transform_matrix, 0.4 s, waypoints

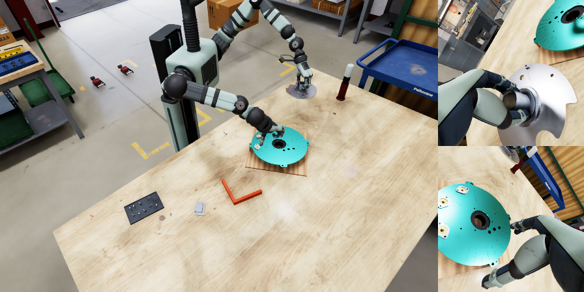R 551 -236 177, 0 0 -100, 51 86 0, 81, tips 12 -10 103, 20 89 104, 5 89 105, -8 34 55. L 559 182 179, 0 1 -100, -83 56 0, 27, tips 13 -18 104, 20 -57 105, 6 -58 105, -9 -36 47. Base. Camera 785 -1020 983, -37 59 -72, 88 47 -7
right matrix: -0.859 0.512 0.000 0.551 0.512 0.859 -0.001 -0.236 -0.001 -0.001 -1.000 0.177; gripper: 0.081; thumb: 0.012 -0.010 0.103; index: 0.020 0.089 0.104; middle: 0.005 0.089 0.105; ring: -0.008 0.034 0.055
left matrix: -0.560 -0.829 -0.002 0.559 -0.829 0.560 0.006 0.182 -0.004 0.005 -1.000 0.179; gripper: 0.027; thumb: 0.013 -0.018 0.104; index: 0.020 -0.057 0.105; middle: 0.006 -0.058 0.105; ring: -0.009 -0.036 0.047
base: 0.000 0.000 0.000

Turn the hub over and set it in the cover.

right matrix: -0.859 0.512 0.001 0.550 0.512 0.859 0.001 -0.237 -0.001 0.001 -1.000 0.178; thumb: 0.013 -0.010 0.104; middle: 0.006 0.090 0.105; ring: -0.008 0.033 0.055
left matrix: -0.567 -0.824 0.001 0.559 -0.824 0.567 0.008 0.181 -0.007 0.004 -1.000 0.181; gripper: 0.012; thumb: 0.016 -0.039 0.098; index: 0.019 -0.045 0.101; middle: 0.005 -0.048 0.102; ring: -0.009 -0.035 0.048
base: 0.000 0.000 0.009
